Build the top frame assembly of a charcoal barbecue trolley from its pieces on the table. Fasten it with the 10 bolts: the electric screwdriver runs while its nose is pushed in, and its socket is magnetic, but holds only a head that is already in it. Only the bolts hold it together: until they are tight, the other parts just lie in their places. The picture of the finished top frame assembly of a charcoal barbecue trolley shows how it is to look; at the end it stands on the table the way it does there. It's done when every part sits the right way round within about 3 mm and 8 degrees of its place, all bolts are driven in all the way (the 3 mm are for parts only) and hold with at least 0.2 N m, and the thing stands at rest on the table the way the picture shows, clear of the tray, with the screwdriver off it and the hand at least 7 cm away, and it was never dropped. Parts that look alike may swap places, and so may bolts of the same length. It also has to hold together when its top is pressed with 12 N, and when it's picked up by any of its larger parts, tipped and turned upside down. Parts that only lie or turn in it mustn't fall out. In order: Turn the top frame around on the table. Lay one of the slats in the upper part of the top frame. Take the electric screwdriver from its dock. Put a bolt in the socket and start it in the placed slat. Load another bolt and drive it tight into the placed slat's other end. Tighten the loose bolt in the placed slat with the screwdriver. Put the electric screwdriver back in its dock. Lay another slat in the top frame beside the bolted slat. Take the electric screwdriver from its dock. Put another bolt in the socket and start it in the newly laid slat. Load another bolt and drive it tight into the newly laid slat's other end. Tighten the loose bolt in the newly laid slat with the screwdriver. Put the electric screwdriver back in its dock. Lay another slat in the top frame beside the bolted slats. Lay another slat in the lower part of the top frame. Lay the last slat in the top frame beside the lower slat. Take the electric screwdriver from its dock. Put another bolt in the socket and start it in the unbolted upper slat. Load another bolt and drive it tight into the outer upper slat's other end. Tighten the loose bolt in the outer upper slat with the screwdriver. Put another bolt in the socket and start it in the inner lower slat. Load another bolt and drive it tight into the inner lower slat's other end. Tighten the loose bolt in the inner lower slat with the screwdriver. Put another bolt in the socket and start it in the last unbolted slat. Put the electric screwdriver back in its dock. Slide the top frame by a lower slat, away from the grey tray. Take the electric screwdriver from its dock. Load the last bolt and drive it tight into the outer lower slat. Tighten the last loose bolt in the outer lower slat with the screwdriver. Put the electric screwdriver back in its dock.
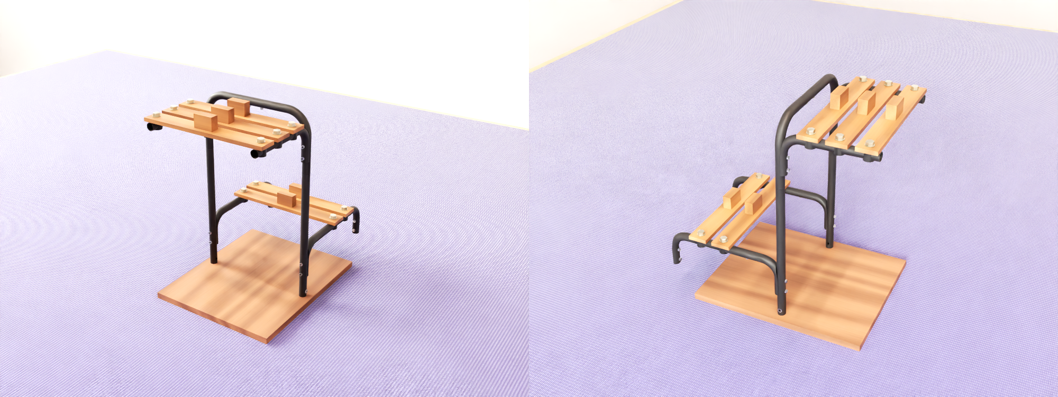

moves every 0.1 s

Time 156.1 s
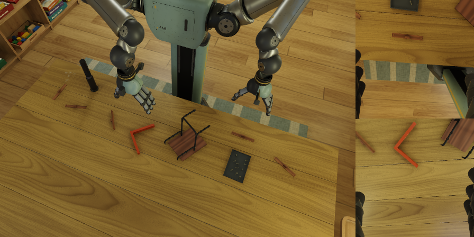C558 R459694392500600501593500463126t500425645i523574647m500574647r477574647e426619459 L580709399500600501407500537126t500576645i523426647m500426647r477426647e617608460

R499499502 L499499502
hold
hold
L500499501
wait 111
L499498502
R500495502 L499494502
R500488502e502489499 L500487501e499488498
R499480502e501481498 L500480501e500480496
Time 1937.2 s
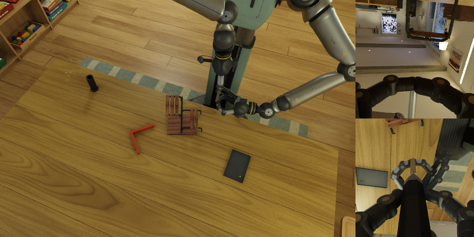C558 R547696418509600501518498598021t500478644i523577645m500517645r477578645e478602450 L547734418402500520480500402000t500507628i523412641m500495630r477420644e674678419

R500489503
R501486506
R502485509
R502486509
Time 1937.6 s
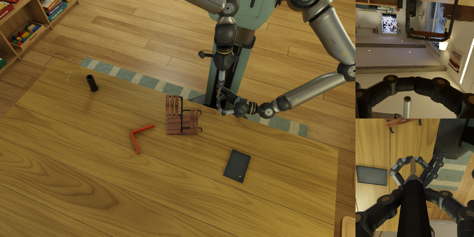C558 R548691420509600500518498598021t500478644i523577645m500517645r477578645e477599452 L547734418402500520480500402000t500507628i523412641m500495630r477420644e674678419

R501490507
R500494504
R500497502
hold
hold
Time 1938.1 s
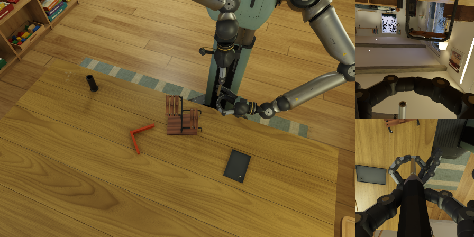C558 R548689421509600501518498598021t500478644i523577645m500517645r477578645e477598453 L547734417402500520480500402000t500507628i523412641m500495630r477420644e674678419

hold
hold
hold
hold
hold
hold
hold
hold
hold
hold
hold
hold
hold
hold
hold
hold
hold
hold
hold
hold
hold
hold
hold
hold
hold
hold
hold
hold
hold
hold
hold
hold
hold
hold
hold
hold
hold
hold
hold
hold
hold
hold
hold
hold
hold
hold
hold
hold
hold
hold
hold
hold
hold
hold
hold
hold
Rm500470485
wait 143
Rm500471485
hold
hold
hold
hold
hold
hold
hold
hold
hold
L500499501
L504501500
L509503498500500499500
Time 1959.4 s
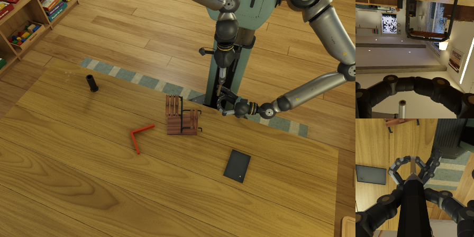C558 R548689421509600501518498598021t500478644i523577645m500517645r477578645e477598453 L549734417402500520480500402000t500507628i523412641m500495630r477420644e674678419

L514506492500500496500
L517510485500500492500t500498500i500497498m500503498r500499500
L517514476500500486500t500498499m500504497r500498499
L516517470501500481500t500498500i500497498m500503498
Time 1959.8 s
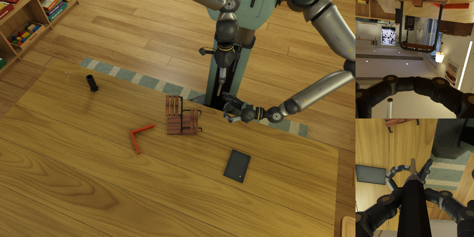C558 R549689421509600501518498598021t500478644i523577645m500517645r477578645e477598453 L556740409403515520481504402000t500507628i523411640m500495630r477419644e678673418

L514518466501500477500t500498499m500504497
L512518463501500475500r500499500
L510518462501500473500t500500499i500496497m500502498r500494497
L509518463501499473500t500501501i500496497m500499500r500487493
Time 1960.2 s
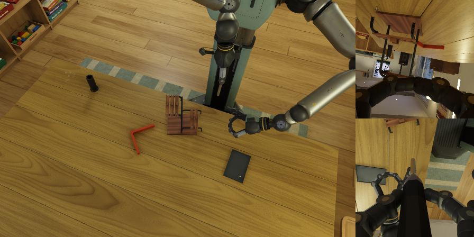C558 R548689421509600501518498598021t500478644i523577645m500517645r477578645e477598453 L562749392415548520484513402000t500507628i523409638m500495630r477415642e676664412

L509518463500498474500t500505501i500490492m500495500r500487491
L509520462500498473500t500503501i500490492m500497500r500487491e468486475
L510520462500498473500t500505501m500496500r500491493
L510519461499497473500t500502500m500498500r500491492
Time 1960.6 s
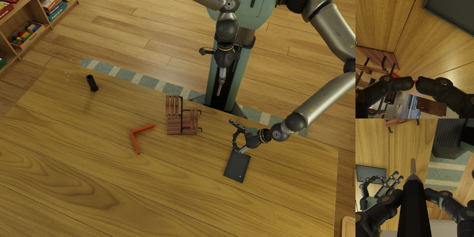C558 R548689421509600501518498598021t500478644i523577645m500517645r477578645e477598453 L567759375439577518494518402003t500511629i523399631m500491630r477401632e664659402

L509520462499497473500t500503500i500497497m500497500r500496496
L507520461499496473500r500498498
L507520462498496473500t500502500
L507520464497496474500t500502500i500497497m500498500
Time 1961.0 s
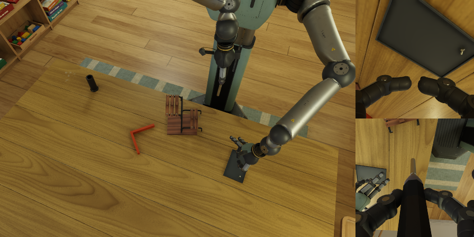C558 R548689421509600501518498598021t500478644i523577645m500517645r477578645e477598452 L572768358471595514506517402007t500513629i523400631m500488630r477397629e640657393

L505518468497497477500
L504516473497497480500
L503511482498498485500
L501507490498499490500
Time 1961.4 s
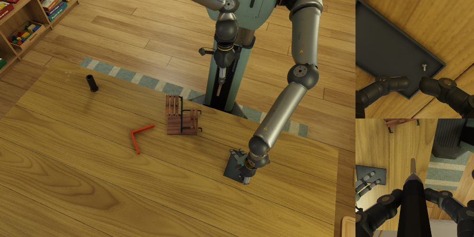C558 R548689421509600501518498598021t500478644i523577645m500517645r477578645e477598452 L575774347496599511513512402009t500514629i523400631m500487630r477397629e612661394

L500503497
hold
hold
hold
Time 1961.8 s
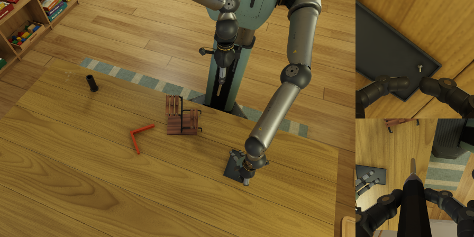C558 R548689421509600501518498598021t500478644i523577645m500517645r477578645e477598452 L575775346498599510514510401010t500514629i523400631m500487630r477397629e606662396

hold
hold
hold
hold
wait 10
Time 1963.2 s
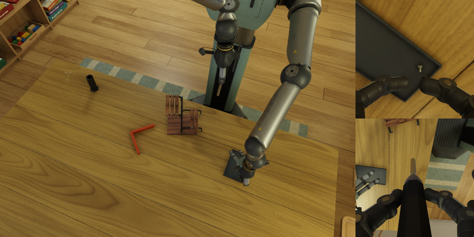C558 R548689421509600501518498598021t500478644i523577645m500517645r477578645e477598452 L575775346498599510514510401010t500514629i523400631m500487630r477397629e606663396

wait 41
L500498503500498500500
L501498503500494499500
L501498503499488498500
L501497503498482498500
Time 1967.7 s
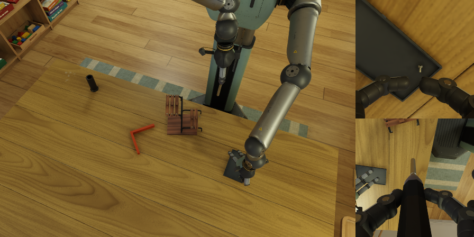C558 R548689421509600501518498598021t500478644i523577645m500517645r477578645e477598452 L575775346499600510523510403010t500514629i523400631m500487630r477397629e607663396

L501497503498475498500
L501498502498471498500
L501499502498469497500
L501498502498469497500
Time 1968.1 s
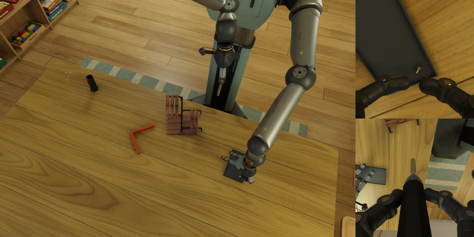C558 R548689421509600501518498598021t500478644i523577645m500517645r477578645e477598452 L575774346499600506560506420010t500514629i523400631m500487630r477397629e611664395

L500498502498469498500
L501498502498468499500
L501498502498469499500
L501498502498469499500
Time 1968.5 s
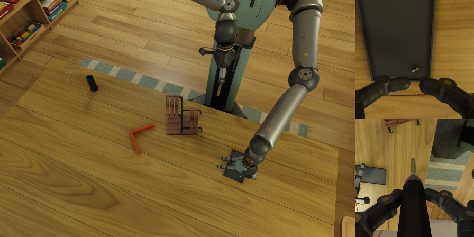C558 R548689421509600501518498598021t500478644i523577645m500517645r477578645e477598452 L575774346499600503590502456010t500514629i523400631m500487630r477397629e615666395

L500499502498469499500
L500499501498469499500
L501498501498469500500e502503501
L501498502498468500500
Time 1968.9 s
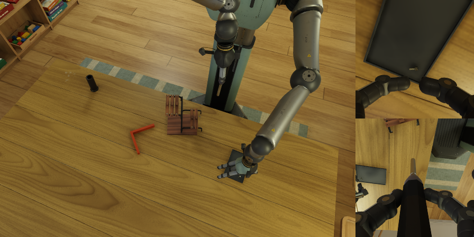C558 R548689421509600501518498598021t500478644i523577645m500517645r477578645e477598452 L575774346500600500600500502010t500514629i523400631m500487630r477397629e618668396

L500498501497468500500
L500499501497469500500
L501499501498468501500
L500499501498469501500
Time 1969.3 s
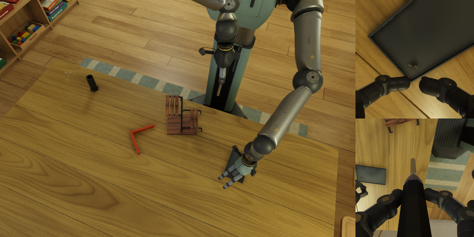C558 R548689421509600501518498598021t500478644i523577645m500517645r477578645e477598452 L575774345500600496588501548010t500514629i523400631m500487630r477397629e621670397

L500499502498469501500
L500499502497469502500
L500499501497468502500
L500499501497469502500
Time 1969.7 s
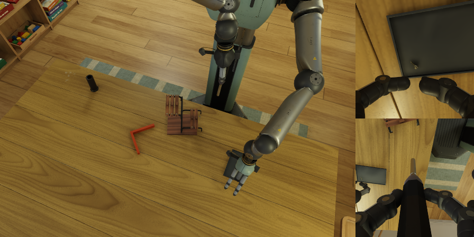C558 R548689421509600501518498598021t500478644i523577645m500517645r477578645e477598452 L575774345501600493557505582010t500514629i523400631m500487630r477397629e623673398

L500499501497468502500e501504501
L501500501498469502500
L500500501498472503500
L500501502498474503500
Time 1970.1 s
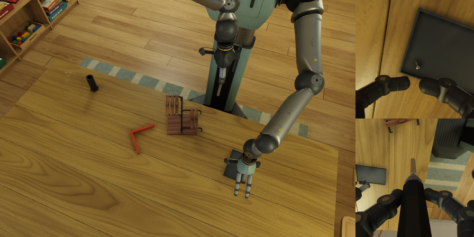C558 R548689421509600501518498598021t500478644i523577645m500517645r477578645e477598453 L575775345501600490514510599010t500514629i523400631m500487630r477397629e625675399

L500501502498480502500
L500500502498487501500
L500500502499493501500
hold
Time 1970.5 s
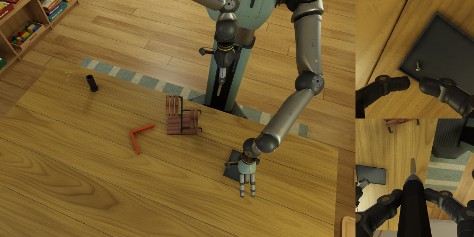C558 R548689421509600501518498598021t500478644i523577645m500517645r477578645e477598453 L575776345501599488492512599010t500514629i523400631m500487630r477397629e627678400

hold
hold
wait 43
L499501502500499500500
L497505501
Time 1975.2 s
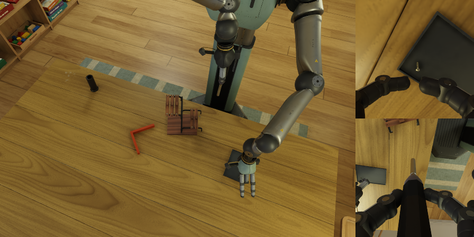C558 R548689421509600501518498598021t500478644i523577645m500517645r477578645e477598453 L575776345501599488491512599010t500514629i523400631m500487630r477397629e626678400

L496510501500499500500
L496512501
L498511501499499500500
L499508502
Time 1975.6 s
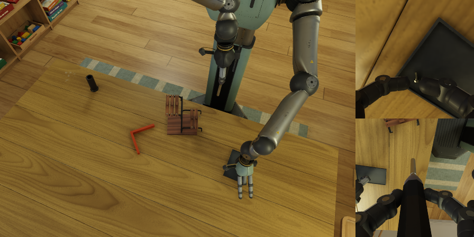C558 R548689421509600501518498598021t500478644i523577645m500517645r477578645e477598453 L574781344501599489490511599010t500514629i523400631m500487630r477397629e622680401

L501505501
L500503502
hold
hold
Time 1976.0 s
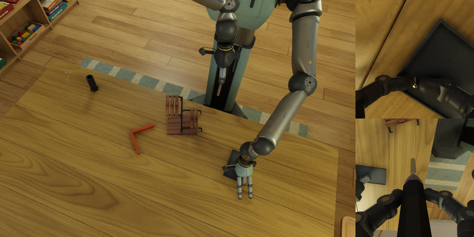C558 R548689421509600501518498598021t500478644i523577645m500517645r477578645e477598453 L574783345501599488490512599009t500514629i523400631m500487630r477397629e622680402

hold
hold
hold
Lt500500501
hold
hold
hold
hold
hold
hold
Lt500501500
hold
hold
hold
Lt500501501
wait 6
L501501501
L501502501
hold
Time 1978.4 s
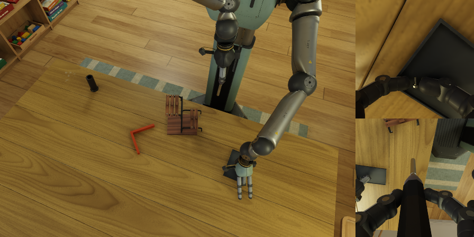C558 R548689421509600501518498598021t500478644i523577645m500517645r477578645e477598453 L574783344501599488490512599010t500514628i523400631m500487630r477397629e621680402

L501502501
L501503501
Lt500501502
hold
Lt500501503
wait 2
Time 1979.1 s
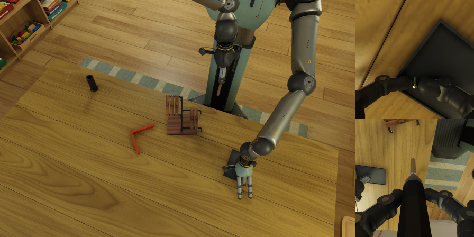C558 R548689421509600501518498598021t500478644i523577645m500517645r477578645e477598452 L574783345501599488490512599009t500514628i523400631m500487630r477397629e621680402

L501503501e495507505
Lt500502503
hold
Lt500503504
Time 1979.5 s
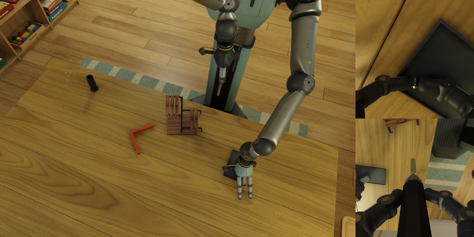C558 R548689421509600501518498598021t500478644i523577645m500517645r477578645e477598452 L574783345501599488490512599008t500513628i523399631m500487630r477397629e621682403

hold
Lt500500502i500498498m500502500
Lt500500501i500499499m500503499r500501501
L501504501t500498499i500502501m500505498r500506505
L501504501i500504504
L501504501t500498500i500505504m500503498r500506505
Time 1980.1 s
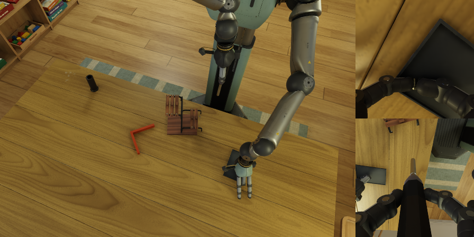C558 R548689421509600501518498598021t500478644i523577645m500517645r477578645e477598452 L574784345501599488490512599002t500511626i523404635m500492629r477402633e621682403

L501504501i500504503m500502499r500506505
Li500504503r500507505
L502504500i500504503m500502500r500507505
Lt500499502r500507504
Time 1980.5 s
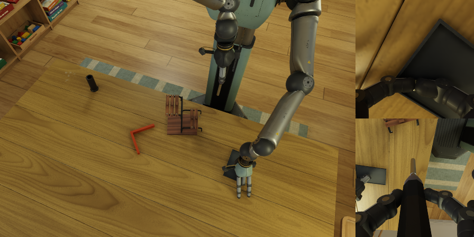C558 R548689421509600500518498598021t500478644i523577645m500517645r477578645e477598452 L574784345501599489490511599000t500510625i523409638m500493628r477410639e620682403

L500499501500500500500r500507504
Lt500499502m500501500r500506503
L500500501t500498501m500502500r500506503
Lr500505503
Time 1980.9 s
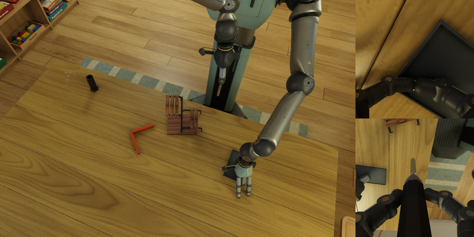C558 R548689421509600501518498598021t500478644i523577645m500517645r477578645e477598452 L573784344501599489490511599000t500509627i523410639m500493629r477416642e620682403

Lm500503499r500504502
hold
Lt500498500m500504498
hold
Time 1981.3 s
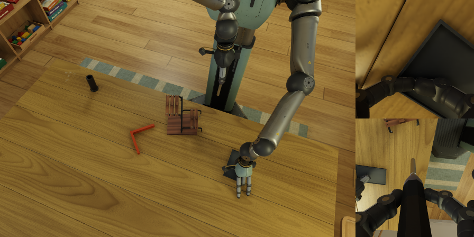C558 R548689421509600501518498598021t500478644i523577645m500517645r477578645e477598452 L573784344501599488490512599000t500509627i523410639m500493629r477418643e621682403

hold
hold
L502503502
L503505502499499500500
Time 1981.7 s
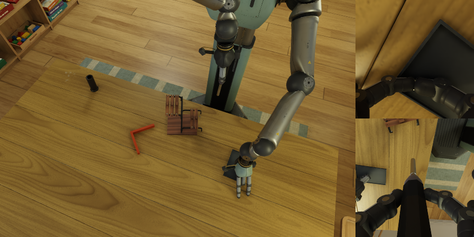C558 R548689421509600501518498598021t500478644i523577645m500517645r477578645e477598452 L573784344501599488490512599000t500508627i523410639m500493629r477418643e621682403

L503505502
hold
L503505502
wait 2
L503505502500500499500
